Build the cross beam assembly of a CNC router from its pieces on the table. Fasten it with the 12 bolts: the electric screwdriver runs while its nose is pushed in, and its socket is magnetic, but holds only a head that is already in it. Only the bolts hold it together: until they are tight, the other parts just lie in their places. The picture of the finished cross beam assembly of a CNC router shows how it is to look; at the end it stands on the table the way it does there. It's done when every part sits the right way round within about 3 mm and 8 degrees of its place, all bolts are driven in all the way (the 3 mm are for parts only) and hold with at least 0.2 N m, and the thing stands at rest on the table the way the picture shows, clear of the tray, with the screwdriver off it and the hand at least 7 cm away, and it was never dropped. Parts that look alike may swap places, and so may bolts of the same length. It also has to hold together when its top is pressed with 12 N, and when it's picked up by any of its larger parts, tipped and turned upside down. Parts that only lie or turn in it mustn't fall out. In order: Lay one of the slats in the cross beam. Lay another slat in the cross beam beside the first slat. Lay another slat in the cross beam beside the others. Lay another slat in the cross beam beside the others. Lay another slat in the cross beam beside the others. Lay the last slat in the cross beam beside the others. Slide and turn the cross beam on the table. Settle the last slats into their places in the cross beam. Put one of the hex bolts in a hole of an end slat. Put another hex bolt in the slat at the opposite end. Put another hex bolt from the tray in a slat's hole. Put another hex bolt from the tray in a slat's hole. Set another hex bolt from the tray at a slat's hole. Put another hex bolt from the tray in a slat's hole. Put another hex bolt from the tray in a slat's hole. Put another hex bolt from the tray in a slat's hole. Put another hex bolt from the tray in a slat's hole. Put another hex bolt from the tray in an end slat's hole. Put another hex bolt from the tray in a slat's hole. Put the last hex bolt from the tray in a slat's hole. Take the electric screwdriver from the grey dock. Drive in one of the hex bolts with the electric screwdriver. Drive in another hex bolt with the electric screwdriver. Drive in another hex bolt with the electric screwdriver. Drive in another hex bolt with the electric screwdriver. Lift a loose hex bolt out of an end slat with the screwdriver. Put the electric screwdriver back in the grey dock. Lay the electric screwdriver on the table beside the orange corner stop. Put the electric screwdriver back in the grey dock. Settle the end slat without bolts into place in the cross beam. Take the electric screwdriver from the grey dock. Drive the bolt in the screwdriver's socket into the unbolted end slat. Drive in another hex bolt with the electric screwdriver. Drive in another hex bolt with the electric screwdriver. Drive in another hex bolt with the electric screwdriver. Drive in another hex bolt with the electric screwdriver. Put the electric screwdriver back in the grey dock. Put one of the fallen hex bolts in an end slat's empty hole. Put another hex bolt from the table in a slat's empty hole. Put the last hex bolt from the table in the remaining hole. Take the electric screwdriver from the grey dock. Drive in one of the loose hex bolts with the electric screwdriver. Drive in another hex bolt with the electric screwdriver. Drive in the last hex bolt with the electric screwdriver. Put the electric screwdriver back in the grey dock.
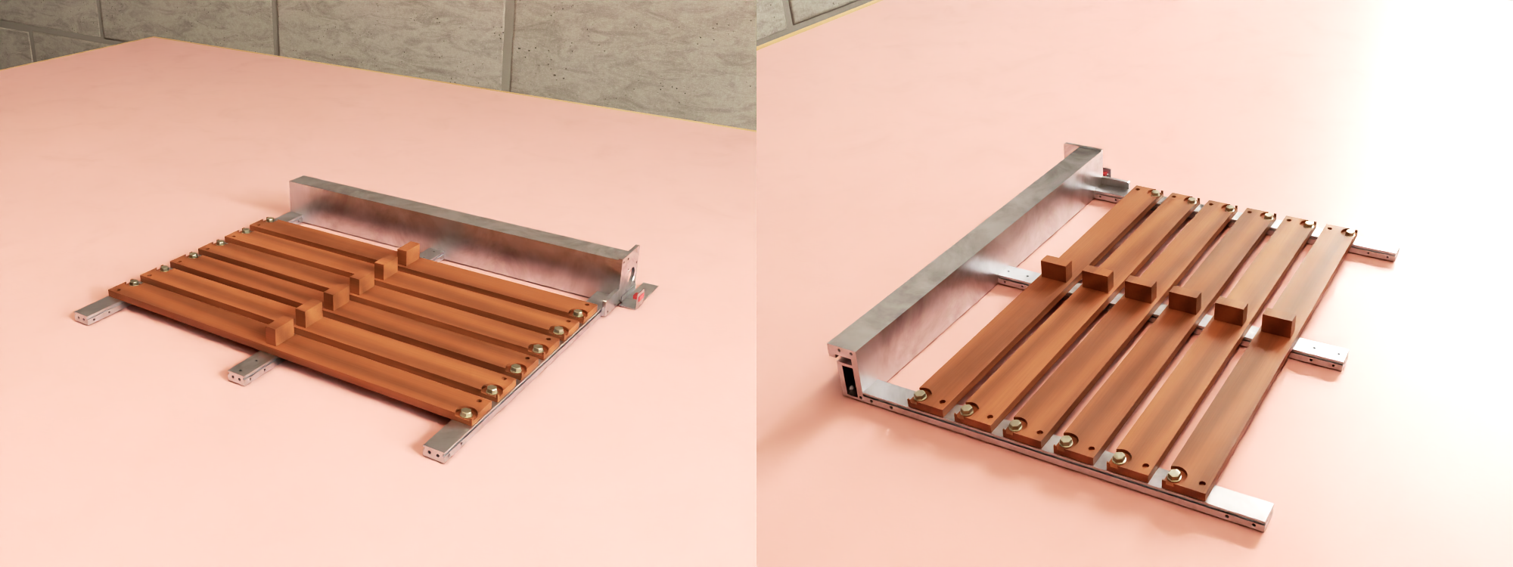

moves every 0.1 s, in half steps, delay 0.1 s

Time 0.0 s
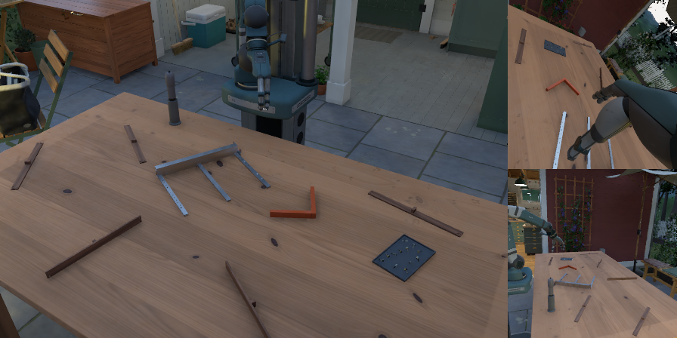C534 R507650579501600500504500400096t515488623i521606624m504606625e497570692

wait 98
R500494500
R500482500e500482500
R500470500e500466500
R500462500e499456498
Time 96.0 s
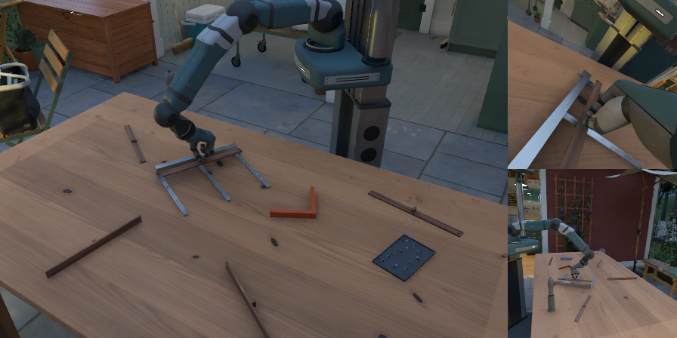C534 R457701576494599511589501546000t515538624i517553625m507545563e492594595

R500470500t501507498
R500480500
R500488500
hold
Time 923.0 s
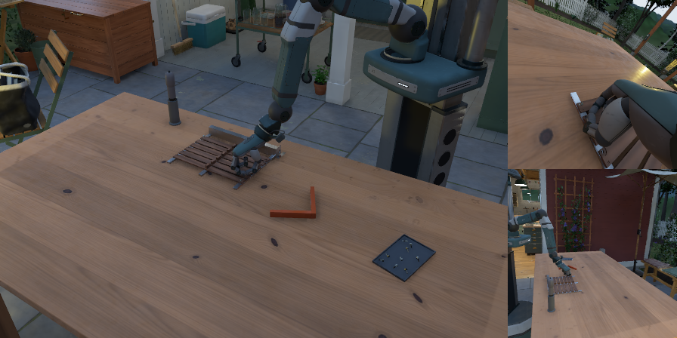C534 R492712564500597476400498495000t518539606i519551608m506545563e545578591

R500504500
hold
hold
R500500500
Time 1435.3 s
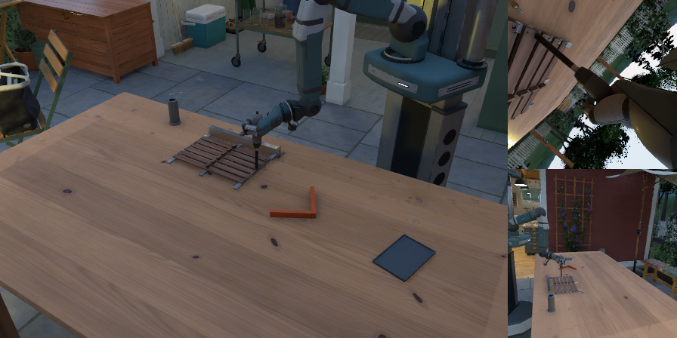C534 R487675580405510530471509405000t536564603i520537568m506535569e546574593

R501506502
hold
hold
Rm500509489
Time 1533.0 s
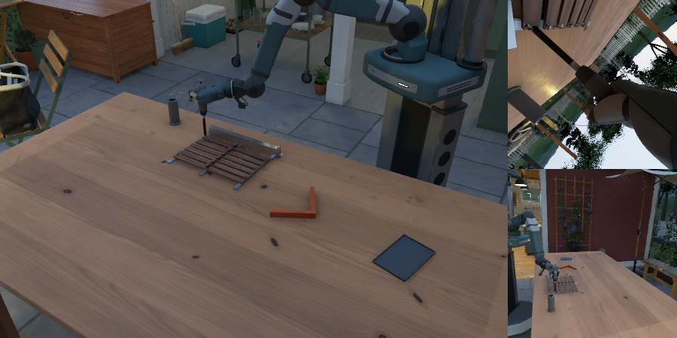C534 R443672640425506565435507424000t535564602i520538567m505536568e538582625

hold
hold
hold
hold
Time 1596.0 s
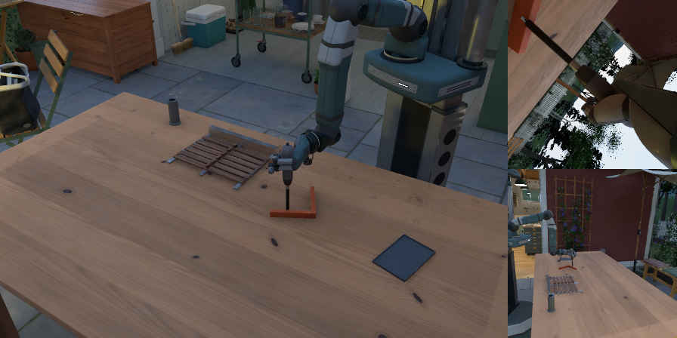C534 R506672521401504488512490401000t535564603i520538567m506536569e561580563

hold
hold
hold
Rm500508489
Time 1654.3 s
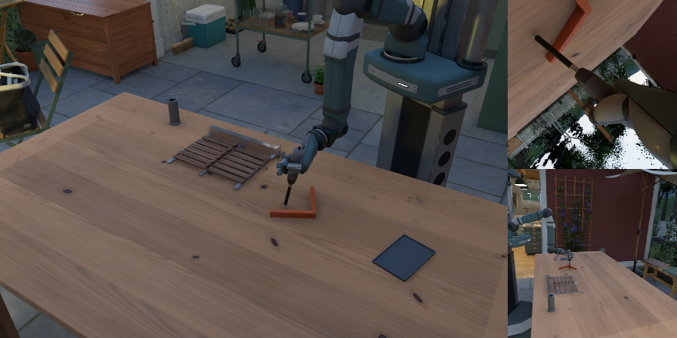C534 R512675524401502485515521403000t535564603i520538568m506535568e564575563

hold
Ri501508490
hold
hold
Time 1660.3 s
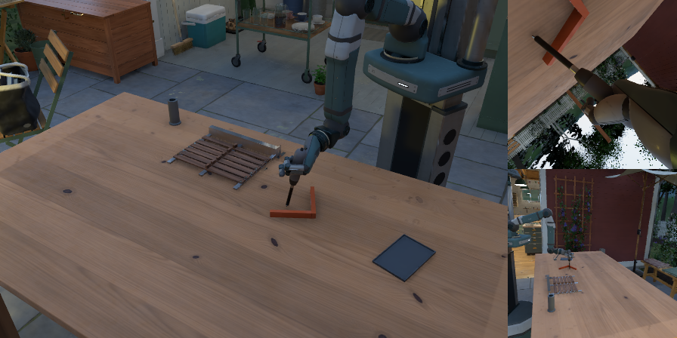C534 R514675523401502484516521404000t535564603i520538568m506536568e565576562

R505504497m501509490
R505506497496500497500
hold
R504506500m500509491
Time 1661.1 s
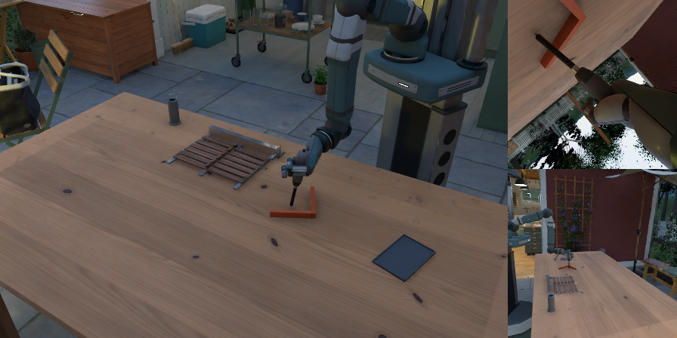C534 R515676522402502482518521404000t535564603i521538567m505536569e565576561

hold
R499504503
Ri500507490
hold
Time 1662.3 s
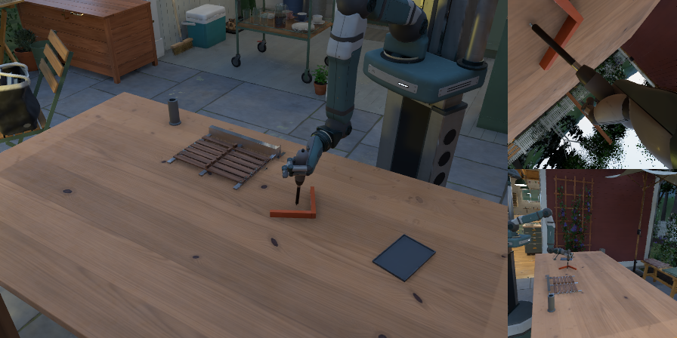C534 R516676522402505483518520404000t535564603i520538567m506536569e566575562

Ri501508491
hold
hold
hold
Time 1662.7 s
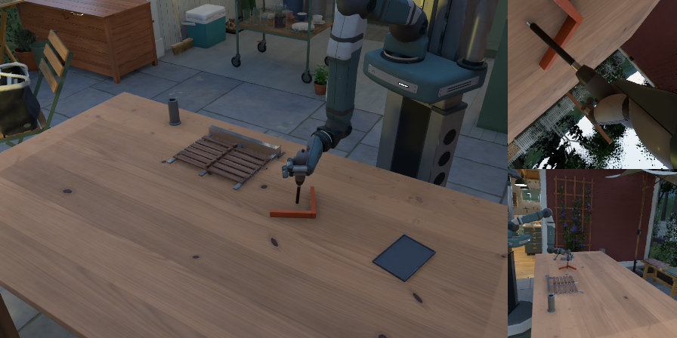C534 R516676522402504483518520404000t535564603i520538567m505536569e566575561

Ri500508491
hold
hold
hold
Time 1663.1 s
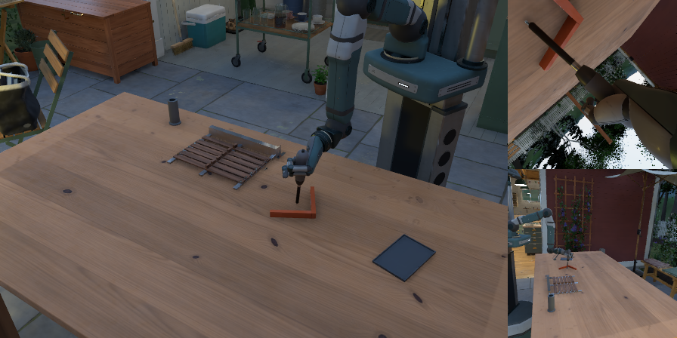C534 R516676522402504483518520404000t535564603i520538567m505536569e566575562

Rm500507488
hold
hold
hold
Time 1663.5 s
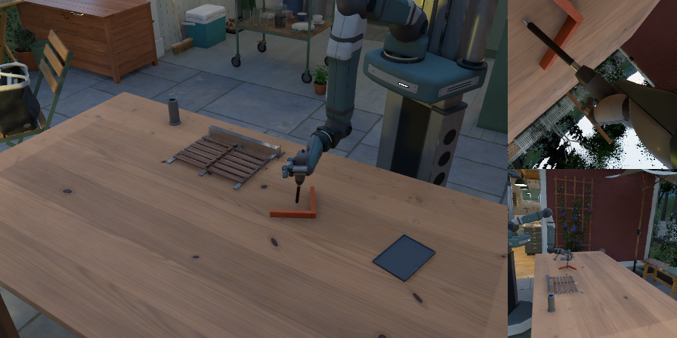C534 R516676522402504483518520404000t535564603i520538567m505536569e565575562

Rm501507488
hold
hold
hold
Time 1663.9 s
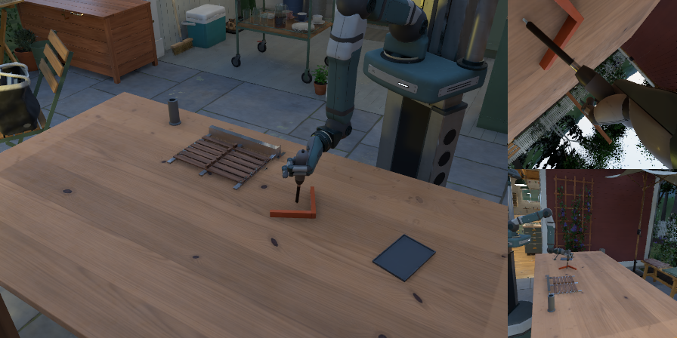C534 R516676522402504483518520404000t535564603i520538567m505536569e565575562

hold
hold
hold
hold
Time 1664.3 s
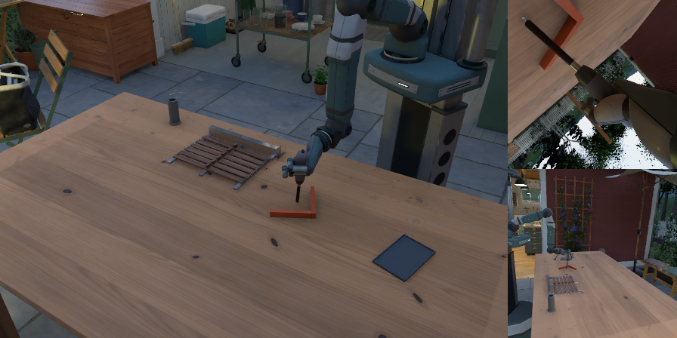C534 R516676522402504483518520404000t535564603i520538567m505536569e565576561

hold
hold
hold
hold
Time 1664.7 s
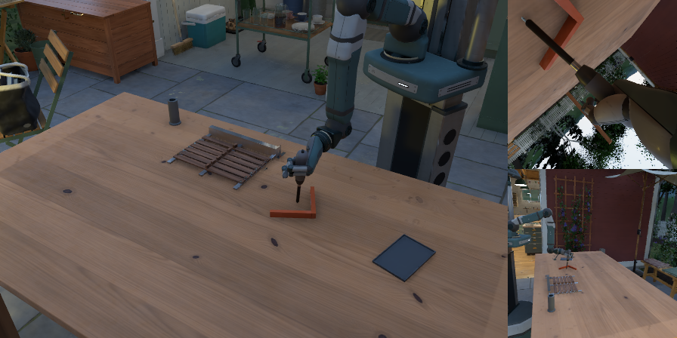C534 R516676522402504483518520404000t535564603i520538567m505536569e565576562

hold
hold
Rm501507488
hold
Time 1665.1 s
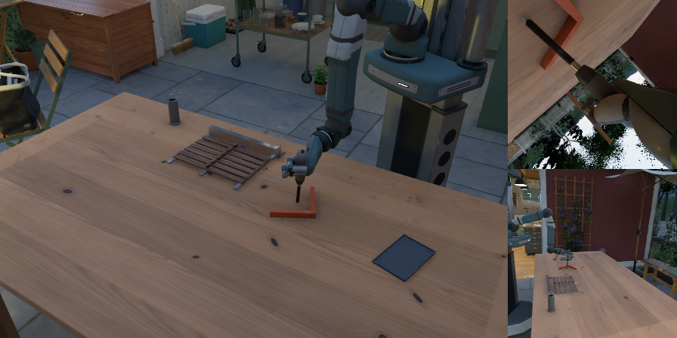C534 R516676522402504483518520404000t535564603i520538567m505536569e565576562

hold
Ri501508492
hold
hold
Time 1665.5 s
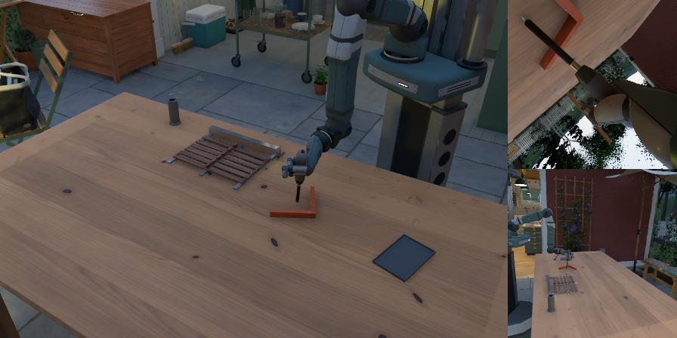C534 R516676522402504483518520404000t535564603i520538567m506536569e565576562

hold
Ri500508492
hold
hold
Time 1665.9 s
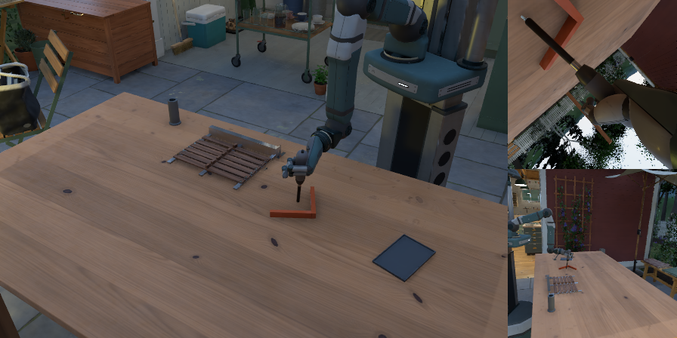C534 R516676522402504483518520404000t535564603i520538567m506536569e565576562

R498502501
R498500501
R497498499
R497496499
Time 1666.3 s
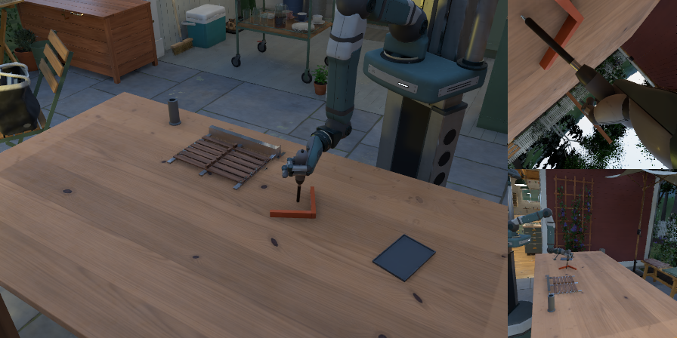C534 R516676522402504483518520404000t535564603i520538567m506536569e565575562

R498494501
R500490500
R500488500
R500488500
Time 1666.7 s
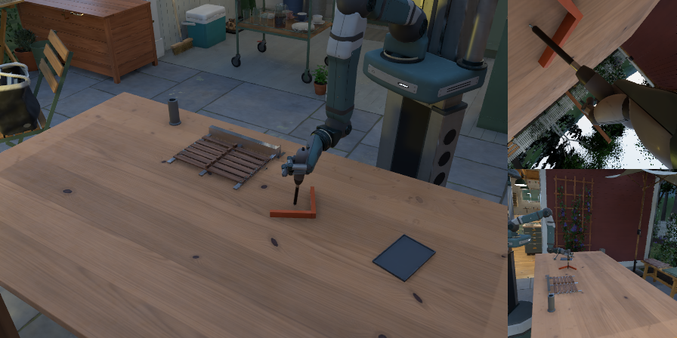C534 R516674522402503483518520404000t535564602i520538568m506536569e566575562

R498490501
R500494500
hold
R500498500i500507491m500507488
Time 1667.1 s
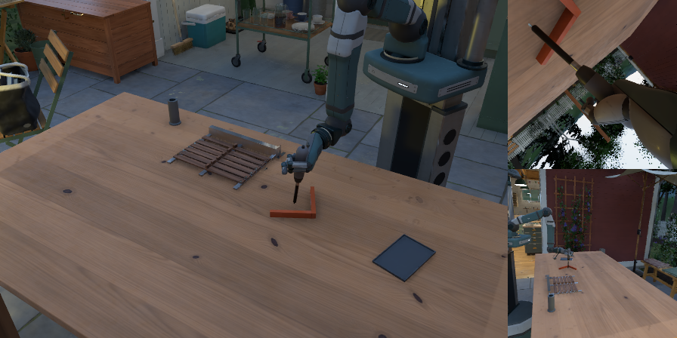C534 R516673522402502483517519403000t535564602i520538568m506536569e566573562

hold
hold
hold
hold
hold
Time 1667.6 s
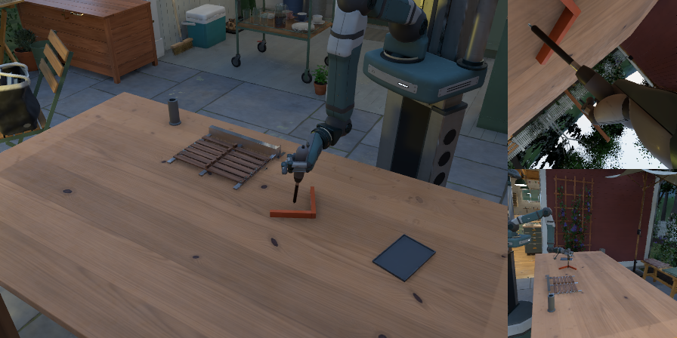C534 R515673522402502483517519403000t535564602i520538567m506536568e566573562

Rm500508488
hold
hold
hold
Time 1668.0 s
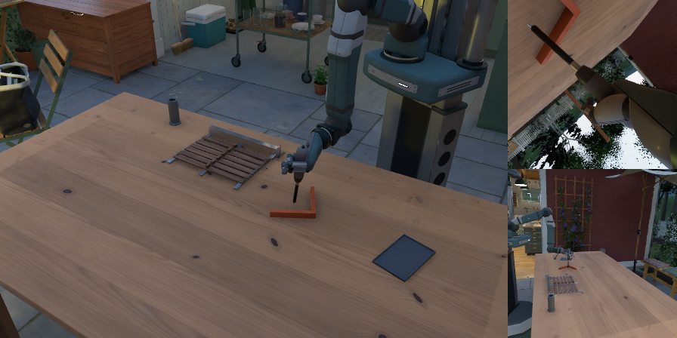C534 R515673522402502483517519403000t535564602i520538567m506536568e566573562

hold
hold
hold
hold
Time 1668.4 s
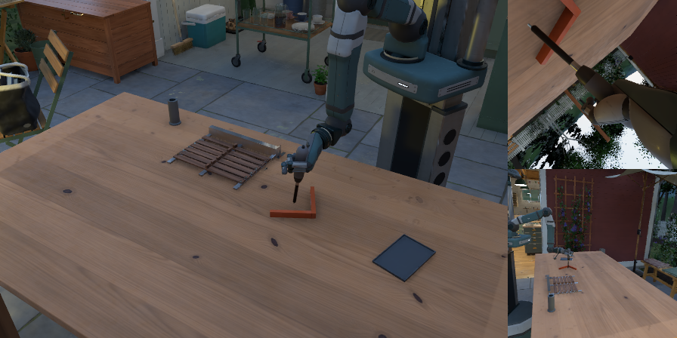C534 R515673522402502483517519403000t535564602i520538567m506536568e566573562

hold
hold
hold
hold
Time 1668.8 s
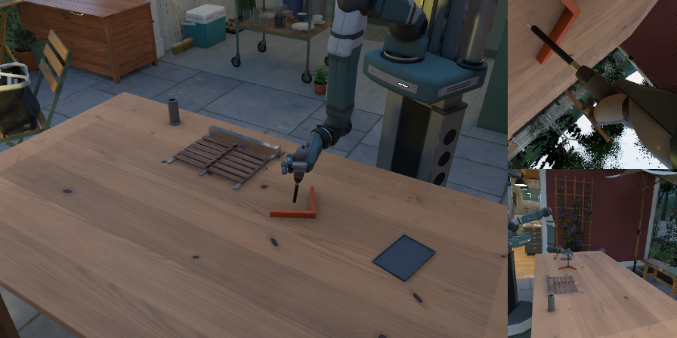C534 R515673522402502483517519403000t535564602i520538567m506536568e566573562

Ri500507490
hold
Rm500508489
hold
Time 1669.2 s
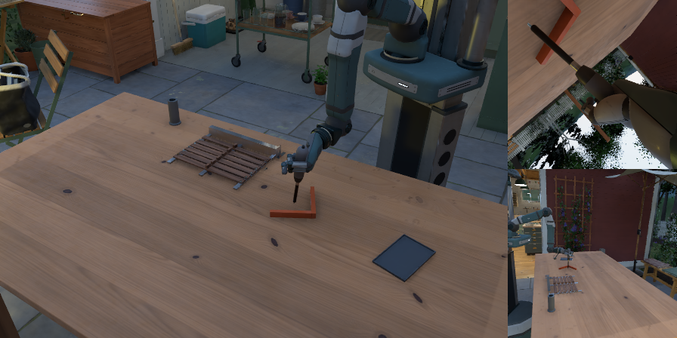C534 R515673522402502483517519403000t535564602i520538567m506536568e566573562

hold
hold
hold
hold
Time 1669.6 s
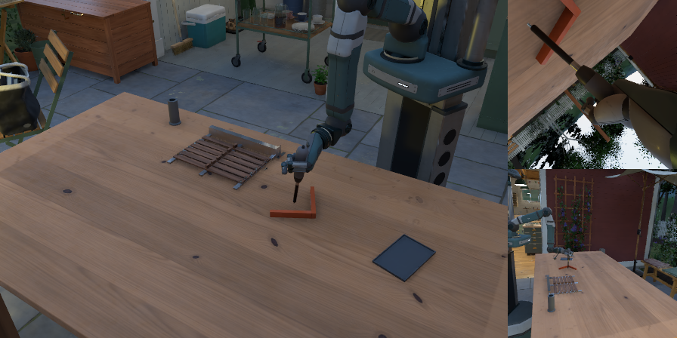C534 R515673522402502483517519403000t535564602i520538567m505536568e566573562

hold
Ri500508491
hold
hold
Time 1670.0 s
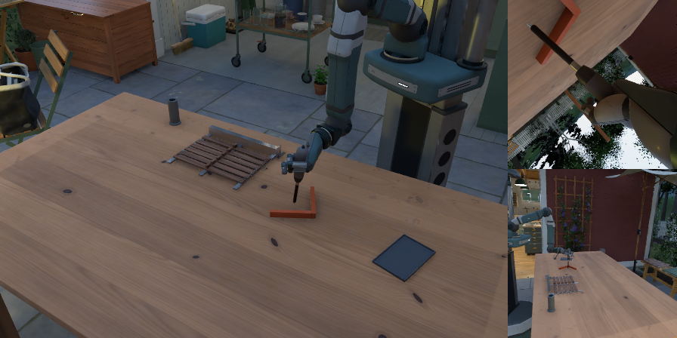C534 R515673522402502483517519403000t535564602i520538567m505536568e566573562

hold
hold
hold
hold
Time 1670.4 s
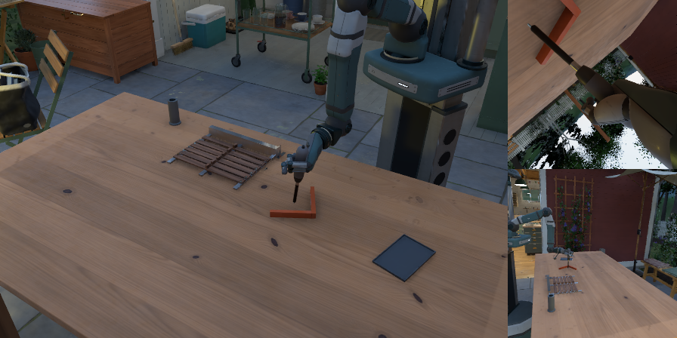C534 R515673522402502483517519403000t535564602i520538567m505536568e566573562

Ri501507491
hold
hold
hold
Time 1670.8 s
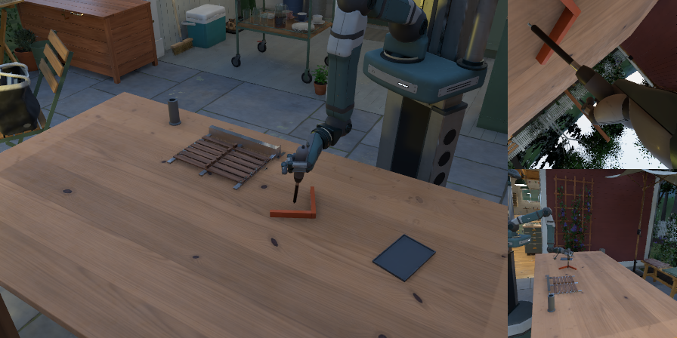C534 R515673522402502483517519403000t535564602i520538567m505536568e566573562

hold
hold
hold
hold
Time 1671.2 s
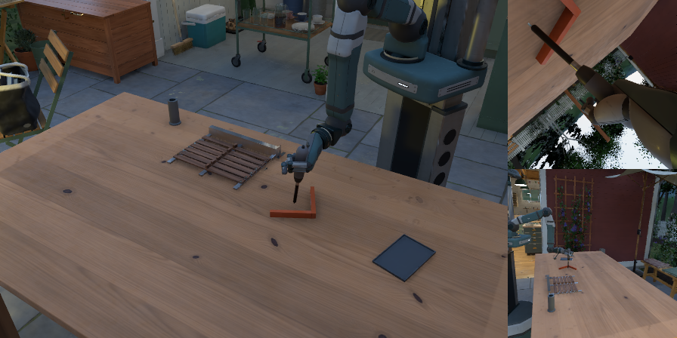C534 R515673522402502483517519403000t535564602i520538567m505536568e566573562

hold
hold
hold
hold
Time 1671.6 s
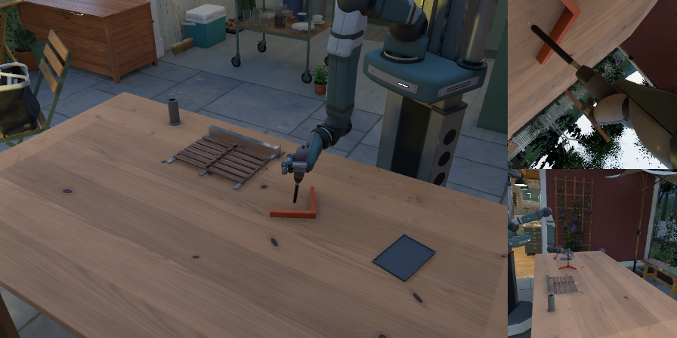C534 R515673522402502483517519403000t535564602i520538567m505536568e566573562

Ri500508491
hold
R500496500
R500480500
R501458502
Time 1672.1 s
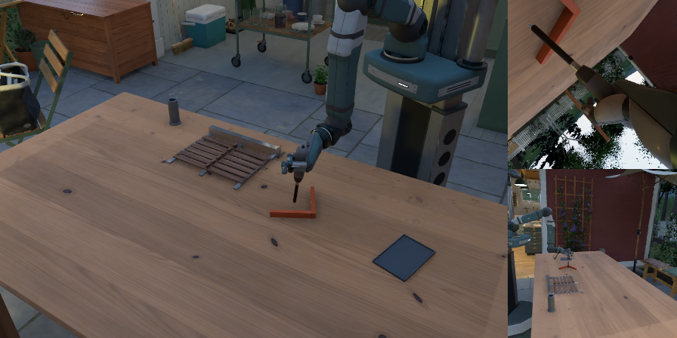C534 R515672522402502483517519403000t535564602i520538567m505536568e566573562

R501434502499500498500m500508490
R500418504
R492408507499502498500
R482406509497504499500
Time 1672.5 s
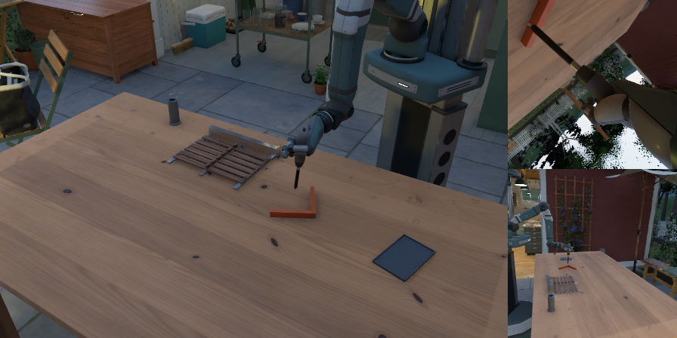C534 R515657522401502483517519403000t535564602i520538567m505536569e570561567

R454428520496510497500m500508489
R426458531496516497500
R409482542497518499500
R407492550499520498500
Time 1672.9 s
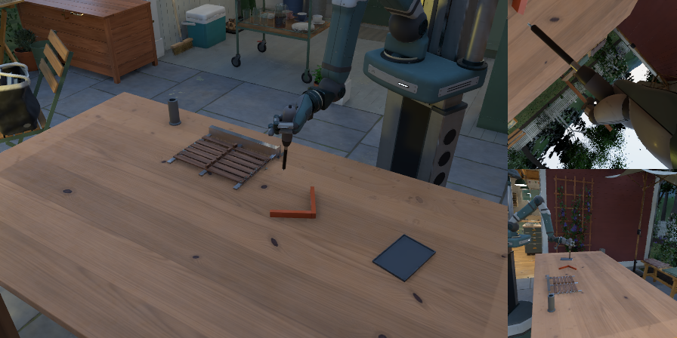C534 R504644528400503491509516402000t535564602i520538567m505536569e574550577

R412496556499520498500
R412498561497520499500
R413502563497520499500
R415502566497520499500
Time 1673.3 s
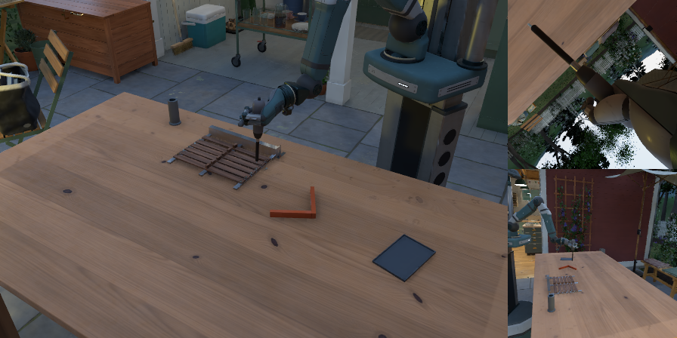C534 R484644540400503506495515401000t535564602i520538567m505536569e567552583

R419500569497518499500
R423500571496518497500
R424500575496518497500
R428500577497518499500
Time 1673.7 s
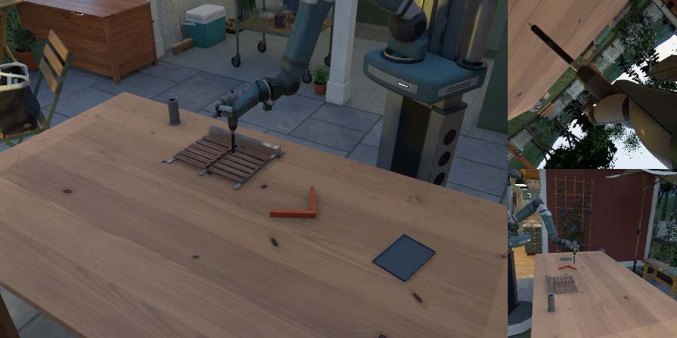C534 R467644555402503519481513403000t535564602i520538567m505536569e560555589

R432500580496518500500
R434502583496518500500m500508488
R436504584497518499500
R436500587497518499500
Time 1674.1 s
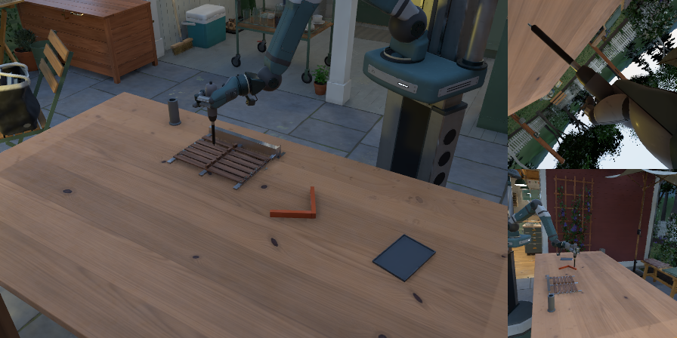C534 R452644573405503532468510406000t535564602i520538567m505536569e554559596

R439498590497518499500
R445496591497516499500
R449498591497516499500
R450498593498516501500i500507490
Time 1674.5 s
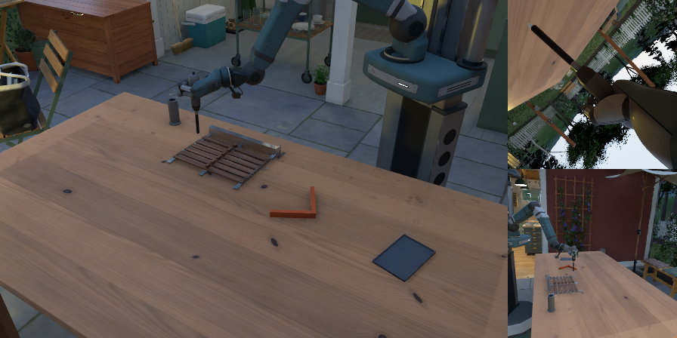C534 R439644593410504544457509410000t535564602i520538567m505536569e549563604

R455500594498516501500
R463502595497516499500
R464502597497516499500
R465500599497516499500
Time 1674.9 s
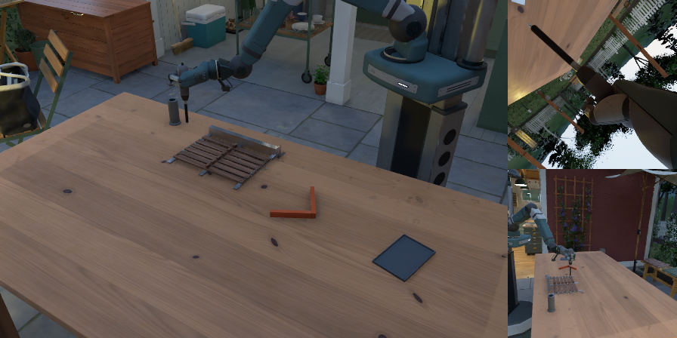C534 R429644616417503555445507417000t535564602i520538567m505536568e544568614

R467500599497516499500m500508489
R470498600498516501500
R474496600500516500500
R478498598499514498500
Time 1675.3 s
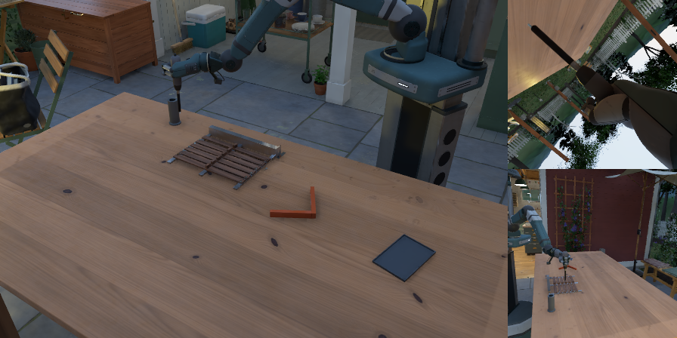C534 R422644636423503563437506423000t535564602i520538567m505536568e542572621

R479498600499514498500
R481498599499514498500
R486500596500514500500
R492500586498512501500
